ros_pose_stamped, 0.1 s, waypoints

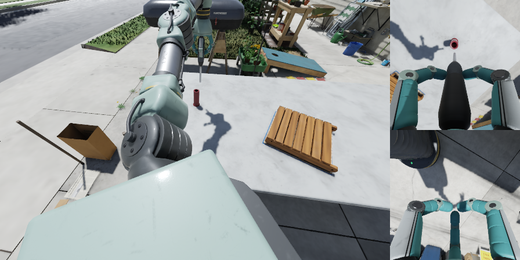R 442 -326 1032, 0 0 -100, 81 -58 0, 10, tips 0 -13 133, 11 6 133, -11 6 133. L 381 734 1079, 0 0 -100, -49 87 0, 28, tips 0 23 133, 20 -13 133, -17 -8 132. Base. Head 67 50. Camera 56 72 1355, 25 58 -77, 92 -40 0
right_pose: {position: {x: 0.4419, y: -0.3259, z: 1.0320}, orientation: {x: -0.889, y: -0.457, z: 0.002, w: 0.000}}
right_gripper: {position: 0.0099}
right_thumb: {thumb_x: 0.0000, thumb_y: -0.0130, thumb_z: 0.1332}
right_index: {index_x: 0.0114, index_y: 0.0064, index_z: 0.1326}
right_middle: {middle_x: -0.0112, middle_y: 0.0064, middle_z: 0.1330}
left_pose: {position: {x: 0.3807, y: 0.7343, z: 1.0787}, orientation: {x: 0.251, y: -0.968, z: 0.000, w: 0.002}}
left_gripper: {position: 0.0275}
left_thumb: {thumb_x: 0.0000, thumb_y: 0.0228, thumb_z: 0.1327}
left_index: {index_x: 0.0201, index_y: -0.0129, index_z: 0.1333}
left_middle: {middle_x: -0.0165, middle_y: -0.0084, middle_z: 0.1323}
base: {forward: 0.0000, left: 0.0000, turn_left: 0.000}
head: {pan: 1.161, tilt: 0.880}

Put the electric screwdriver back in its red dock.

right_pose: {position: {x: 0.4410, y: -0.3255, z: 1.0325}, orientation: {x: -0.889, y: -0.457, z: 0.002, w: 0.000}}
right_gripper: {position: 0.0093}
right_thumb: {thumb_x: 0.0000, thumb_y: -0.0130, thumb_z: 0.1331}
right_index: {index_x: 0.0114, index_y: 0.0065, index_z: 0.1325}
right_middle: {middle_x: -0.0113, middle_y: 0.0064, middle_z: 0.1329}
left_pose: {position: {x: 0.3580, y: 0.7358, z: 1.0572}, orientation: {x: 0.254, y: -0.967, z: 0.003, w: 0.005}}
left_gripper: {position: 0.0129}
left_thumb: {thumb_x: 0.0000, thumb_y: 0.0068, thumb_z: 0.1219}
left_index: {index_x: 0.0008, index_y: -0.0002, index_z: 0.1192}
left_middle: {middle_x: 0.0012, middle_y: 0.0027, middle_z: 0.1176}
base: {forward: -0.0006, left: 0.0004, turn_left: 0.000}
head: {pan: 1.155, tilt: 0.880}
